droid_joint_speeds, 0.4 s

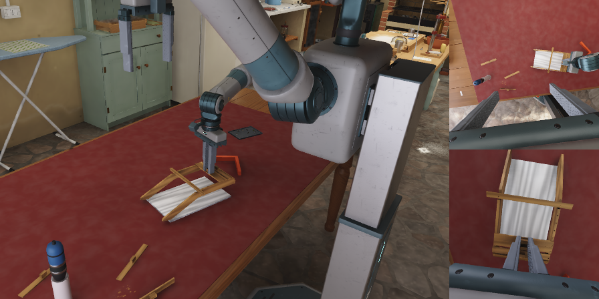R joints 75 13 -100 110 -109 83 25, 458 30 858, -1 -1 -100, 96 -28 0, 17. L joints -11 134 32 113 135 -86 38, 438 348 1322, 0 0 -100, 0 -100 0, 128. Torso joints 772. Camera -262 1065 1594, 48 -75 -46, -82 -56 6

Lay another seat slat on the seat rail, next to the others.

[0.01, 0.00, 0.01, 0.00, 0.01, 0.01, 0.00, 0.91, 0.00, 0.00, 0.00, 0.00, 0.00, 0.00, 0.00, 0.00, 0.000]
